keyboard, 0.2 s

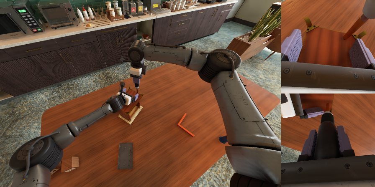R -18 408 407, -1 100 0, 28 0 96, 34. L -73 550 400, 43 45 78, 88 0 -48, 94. Base. Head -27 54. Camera 763, 0 81 59, 100 0 0

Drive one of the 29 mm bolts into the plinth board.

R> f1 x34
